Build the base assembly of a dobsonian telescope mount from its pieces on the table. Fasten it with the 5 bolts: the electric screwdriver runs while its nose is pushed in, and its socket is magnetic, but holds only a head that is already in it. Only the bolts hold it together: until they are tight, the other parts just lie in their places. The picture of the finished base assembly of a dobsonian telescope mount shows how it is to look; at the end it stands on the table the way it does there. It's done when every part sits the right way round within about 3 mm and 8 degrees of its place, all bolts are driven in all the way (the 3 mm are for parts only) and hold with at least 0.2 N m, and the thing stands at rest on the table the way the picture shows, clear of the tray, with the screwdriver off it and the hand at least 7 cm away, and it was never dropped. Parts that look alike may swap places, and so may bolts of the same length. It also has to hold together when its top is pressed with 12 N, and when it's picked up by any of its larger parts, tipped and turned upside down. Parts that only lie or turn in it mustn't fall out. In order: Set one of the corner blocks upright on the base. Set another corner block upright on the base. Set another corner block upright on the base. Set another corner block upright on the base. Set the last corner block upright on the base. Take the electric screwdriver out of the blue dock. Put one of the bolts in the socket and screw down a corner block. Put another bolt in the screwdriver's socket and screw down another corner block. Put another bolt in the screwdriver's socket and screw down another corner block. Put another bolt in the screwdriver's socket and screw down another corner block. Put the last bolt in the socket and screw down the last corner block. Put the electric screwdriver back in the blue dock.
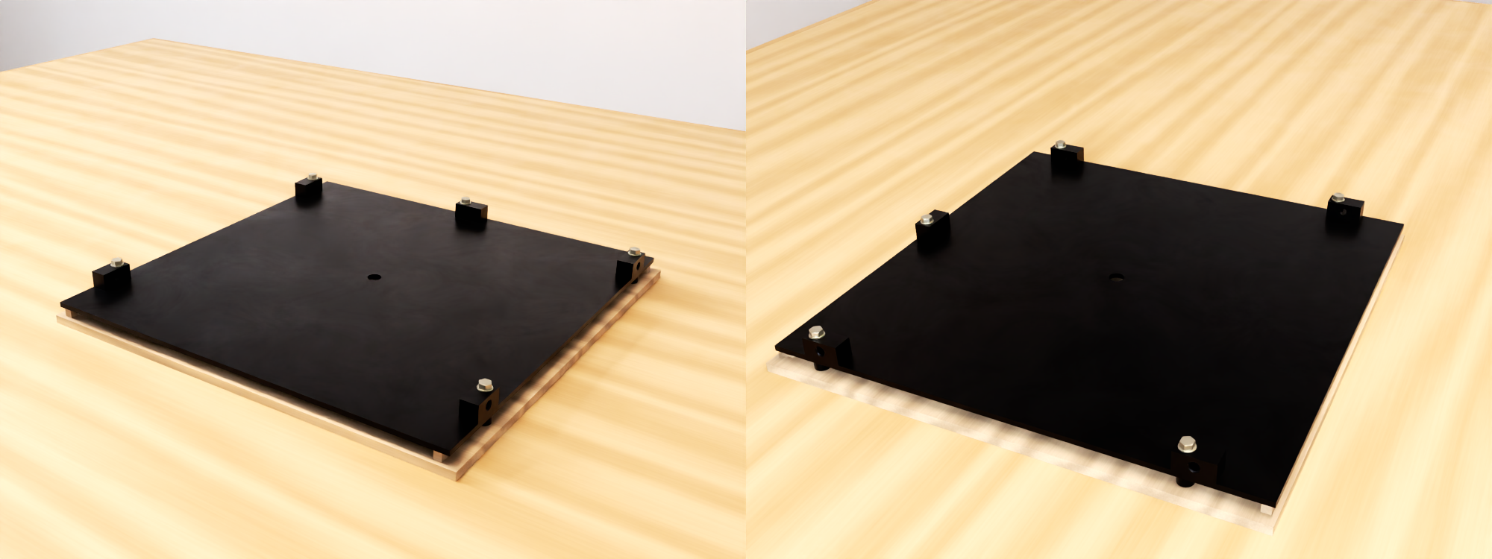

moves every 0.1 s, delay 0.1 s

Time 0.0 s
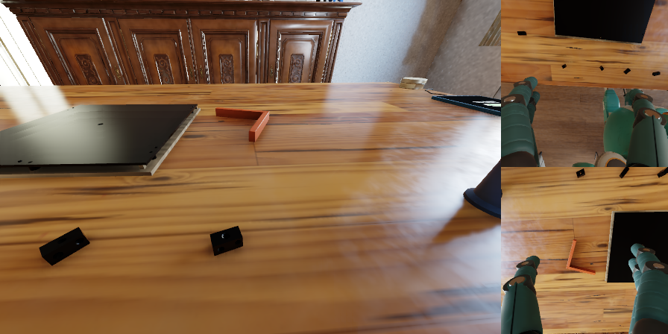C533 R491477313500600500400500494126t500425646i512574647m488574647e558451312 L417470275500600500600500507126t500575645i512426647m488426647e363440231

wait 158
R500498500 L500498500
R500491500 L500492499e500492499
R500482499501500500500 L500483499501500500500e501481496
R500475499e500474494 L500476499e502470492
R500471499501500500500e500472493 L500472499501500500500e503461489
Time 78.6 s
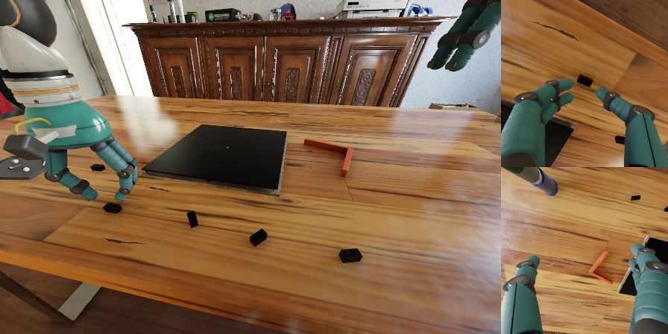C532 R574501311500600500400500493126t500425646i512574647m488574647e627448259 L436550308500600500402500482032t500525646i512476647m488476647e380493259

Lt500509502i500491502m500491502
Lt500522504i500478504m500475504
Lt500541502i500462502m500465502
Lt500538498i500463498m500465498
Lm500472496
Lt500514496i500485497
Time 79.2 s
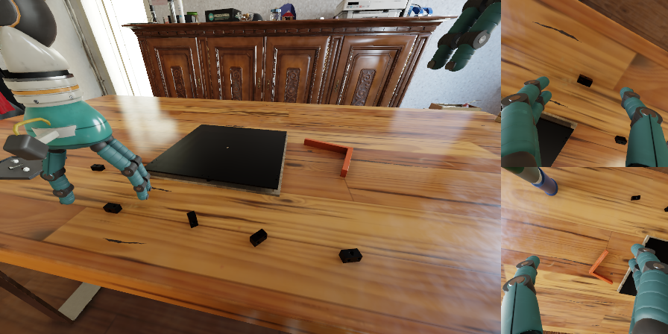C532 R574501311500600500400500493126t500425646i512574647m488574647e627448259 L436550308500600500402500482112t500567648i512437649m488438649e380493259

hold
Li500496499m500498499
Lt500501500
Lt500499500
hold
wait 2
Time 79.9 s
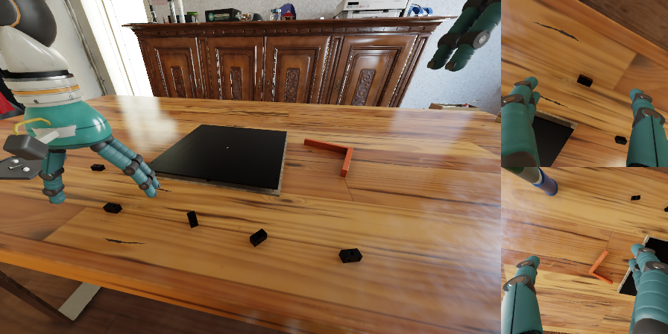C532 R574501311500600500400500493126t500425646i512574647m488574647e627448259 L436550308500600500402500482126t500575646i512426647m488426647e380493259

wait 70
Lt500499500i500501500m500501500
Lt500491500i500509500m500509500
Lt500494502i500503501m500503501
L500501500500501500500t500490503i500507502m500507502
Lt500481503i500515503m500514503
L500501500500501500500m500515503
L500502500t500480501i500516502m500516502
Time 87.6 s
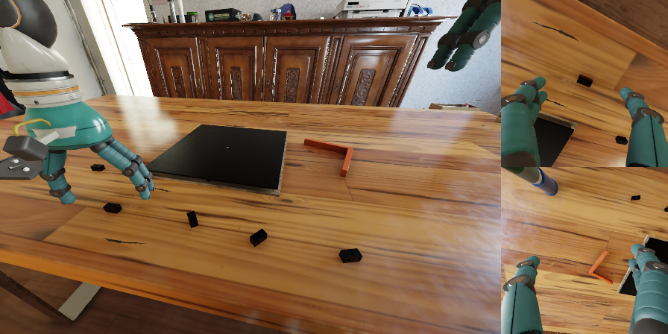C532 R574501311500600500400500493126t500425646i512574647m488574647e627448259 L436550308500600500401500483100t500557649i512440649m488440650e380493259

L500502499500501500500t500490500i500508500m500509500
L501502499500502500500t500488498i500510499m500511499
L501502500500502500500t500495498i500506499m500506499
L500502500t500488496i500511497m500511497
L500505500500501500500t500486495i500514496m500514496
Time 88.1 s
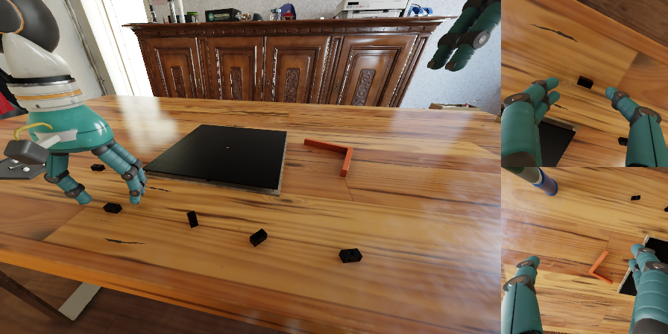C532 R574501311500600500400500493126t500425646i512574647m488574647e627448259 L437552308500600500401500486066t500539648i512456649m488456650e380493259

L500509499t500481493i500519495m500519495
L500512499500501500500t500485495i500515496m500515496
L500514500t500491496i500509497m500509497
L500515500t500497497i500504497m500504497
L499513500t500500498i500501498m500501498
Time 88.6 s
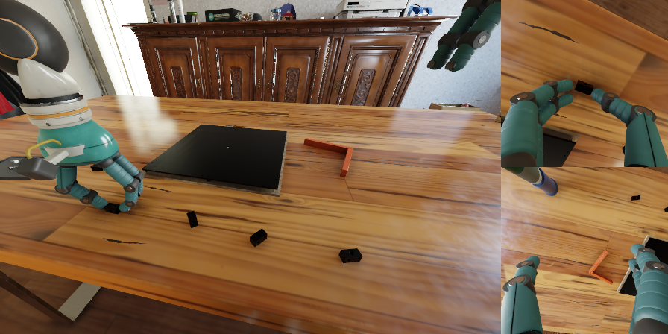C532 R574501311500600500400500493126t500425646i512574647m488574647e627448259 L437557308500600500401500487025t500519641i512476644m488476644e381495259

L498512500t500501498i500500498m500500499
L497512500t500500498m500499499
Lt500500498i500500499
Lt500500498i500500499m500499499
hold
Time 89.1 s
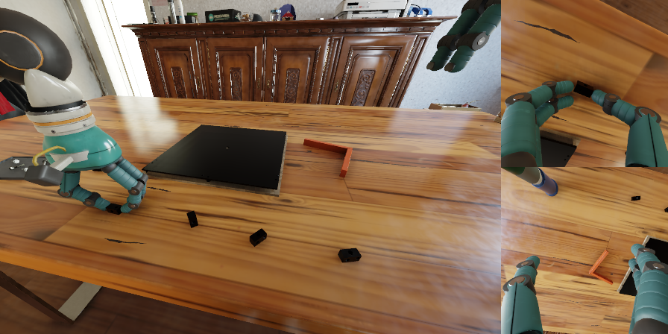C532 R574501312500600500400500493126t500425646i512574647m488574647e627448259 L437559308501600501401501488024t500518636i512477638m488478639e381497258

Lt500500499
R499499501 Lt500500499i500501500m500501500
Lt500498496i500510489m500509490
Lt500494489m500509489
Lt500490491i500511492m500511492
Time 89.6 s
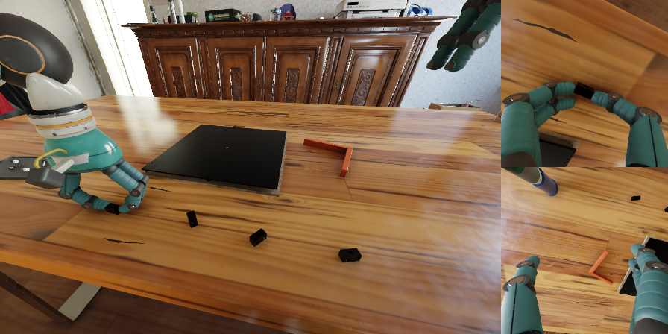C532 R574501312500600500400500493126t500425646i512574647m488574647e627448259 L437560308500600500401500487017t500517631i512481632m488483632e381497258

Lt500488496i500514497m500511498
Lt500492501i500512500m500506502
hold
Li500512497
hold
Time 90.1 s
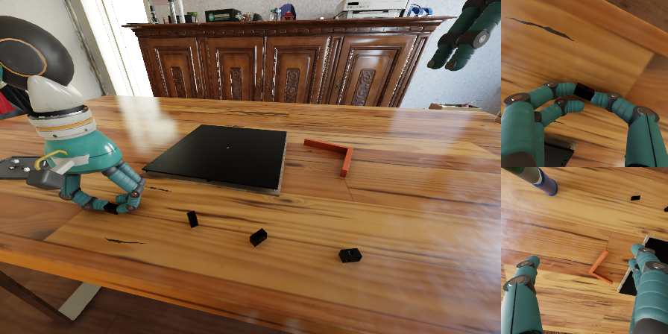C532 R574501311500600500400500493126t500425646i512574647m488574647e627448259 L436560308500600500401500487011t500515631i512482633m488493629e381497258

hold
Li500511497
Lt500493497m500499501
hold
Li500510497
Lt500494497
hold
hold
hold
hold
hold
hold
hold
Lt500493497
hold
hold
hold
hold
hold
hold
hold
Li500510498
hold
hold
hold
hold
hold
Lt500494497
hold
Lm500499500
hold
hold
hold
Lt500493497
hold
Lm500501500
hold
hold
hold
hold
Lm500499500
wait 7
Lm500501500
hold
hold
hold
hold
Lm500499500
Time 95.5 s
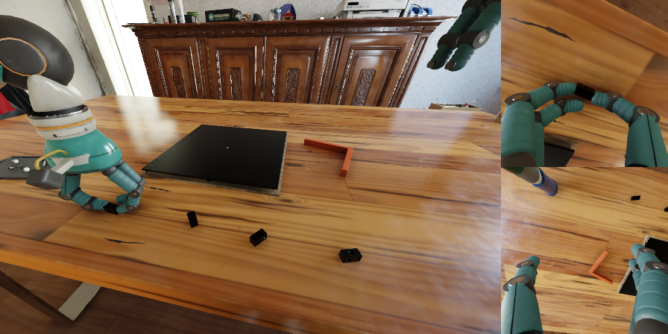C532 R574501311500600500400500493126t500425646i512574647m488574647e627448259 L436560308500600500401500487012t500516632i512482633m488491630e381497258

hold
hold
hold
hold
hold
Lm500501500
hold
hold
hold
hold
Lm500499500
hold
hold
hold
hold
hold
Lm500501500
hold
hold
hold
hold
hold
Lm500499500
hold
hold
hold
hold
hold
Lm500501500
hold
hold
hold
hold
hold
Lm500499500
hold
hold
hold
hold
hold
Lm500501500
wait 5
Lm500499500
hold
hold
hold
hold
Lm500501500
hold
hold
hold
hold
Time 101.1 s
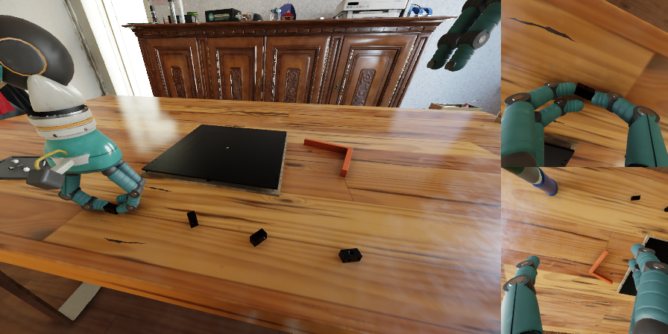C532 R574501311500600500400500493126t500425646i512574647m488574647e627448259 L436560308500600500401500487012t500516632i512482633m488491630e381497258

Lm500499500
hold
hold
hold
hold
Lm500501500
hold
hold
hold
hold
Lm500499500
hold
hold
hold
hold
Lm500501500
hold
hold
hold
hold
Lm500499500
hold
hold
hold
hold
Lm500501500
hold
hold
hold
hold
Lm500499500
hold
hold
hold
hold
Lm500501500
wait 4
Lm500499500
hold
L500500500
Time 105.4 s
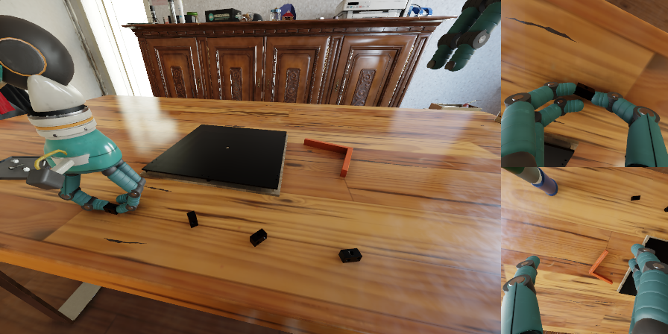C532 R574501311500600500400500493126t500425646i512574647m488574647e627448259 L436560308500600500401500487012t500516632i512482633m488492630e381497258

L500497500
L500490501500502500500i500509497
L501484504500504500500t500494497
L501481509500510500500
L502482514500518500500
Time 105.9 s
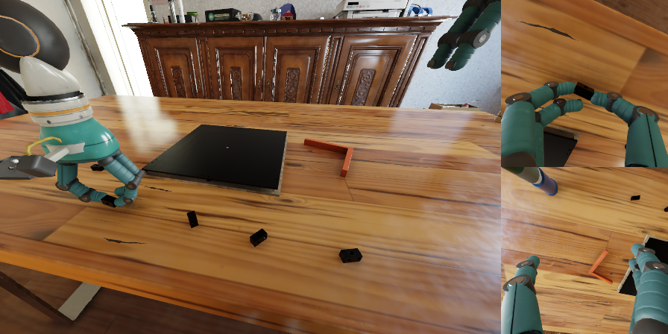C532 R574501311500600500400500493126t500425646i512574647m488574647e627448259 L437555309500600500400500492012t500515632i512481635m488491630e381495259

L503485521500527500500
L505488527500533500500t500495498
L505491530500537500500
L505494531500540500500
L505497532500541500500
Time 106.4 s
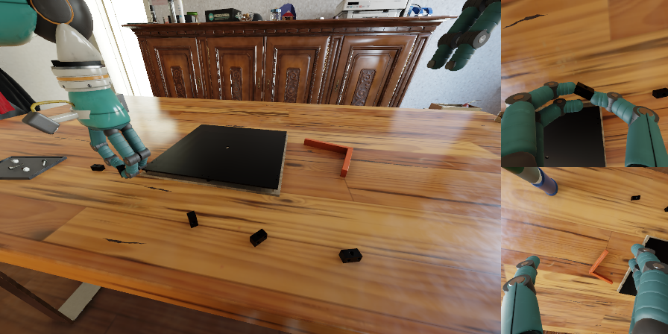C532 R574501311500600500400500493126t500425646i512574647m488574647e627448259 L439548323500600500412500548012t500516632i512481635m488491630e386490268

L505499533501541500500
L505501531501539500500
L504503527501536500500
L503505522501529501500
L502505517501522501500
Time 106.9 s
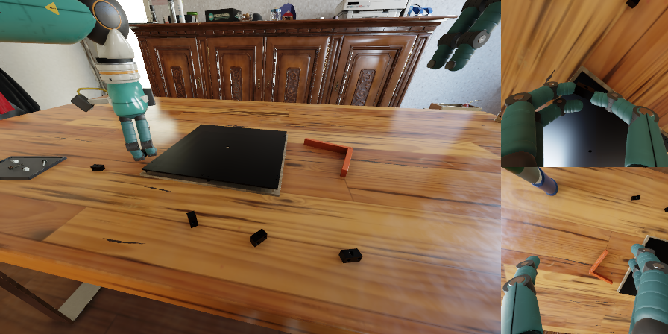C532 R574501311500600500400500493126t500425646i512574647m488574647e627448259 L441548339500600500466500594012t500516632i512481635m488491630e397486277

L501504510500513500500
L500504505500506500500
hold
L501501500501501500500
hold
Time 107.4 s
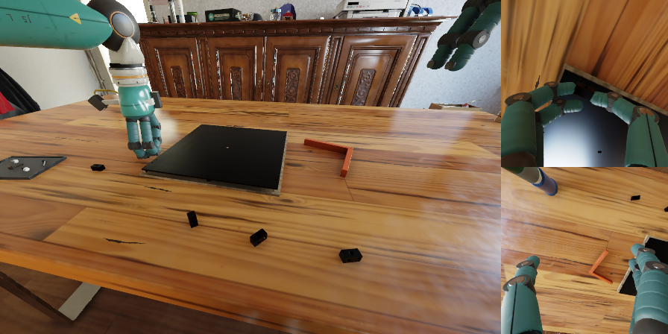C532 R574501311500600500400500493126t500425646i512574647m488574647e627448259 L442550343500600500483500599012t500516632i512481635m488491630e402486280

L500500500
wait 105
L500501500
L499504500
L499508500
L499510500
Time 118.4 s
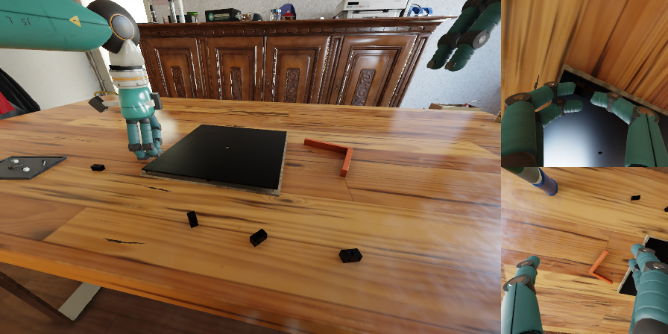C532 R574501311500600500400500493126t500425646i512574647m488574647e627448259 L442551343500600500483500599012t500516632i512481635m488491630e402486280

L500510500
L500509500
L500506500
hold
L500501500
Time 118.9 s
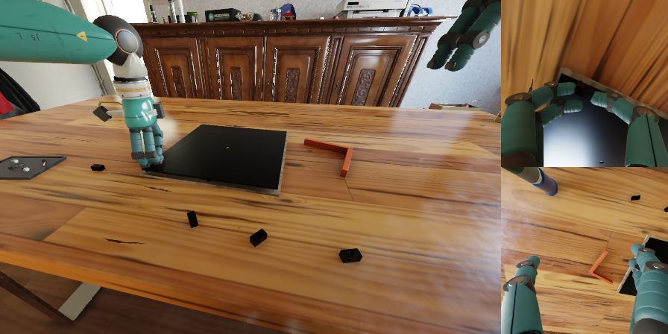C532 R574501311500600500400500493126t500425646i512574647m488574647e627448259 L442555343500600500483500599012t500516632i512482634m488491630e402489280

hold
hold
hold
L500501500
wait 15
Lt500496498i500508497
Lt500498499i500503499
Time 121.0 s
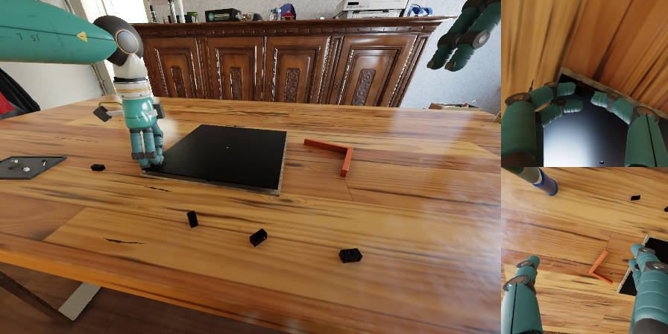C532 R574501311500600500400500493126t500425646i512574647m488574647e627448259 L442556343500600500483500599012t500516632i512482634m488491630e402489280

Lt500501500i500499500m500499500
Lt500502500i500498500m500498500
Lt500503500i500497500m500496500
Lt500504500i500495500m500495500
Lt500509498i500491498m500487500
